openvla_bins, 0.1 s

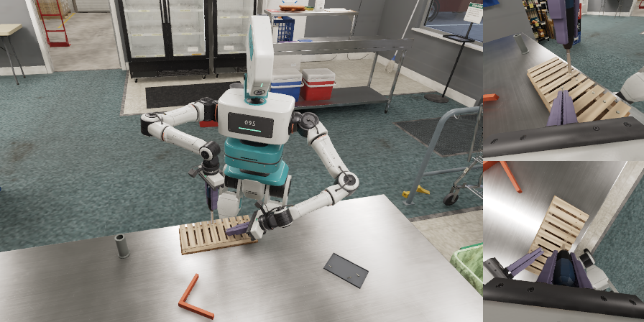R -123 178 1335, -2 84 55, -55 -47 69, 30. L -49 299 1350, -81 32 50, 29 -52 81, 2. Base. Camera 1035, 3 -83 -55

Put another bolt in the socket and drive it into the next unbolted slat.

128 125 120 128 128 128 0 128 126 127 128 128 128 0 128 128 128
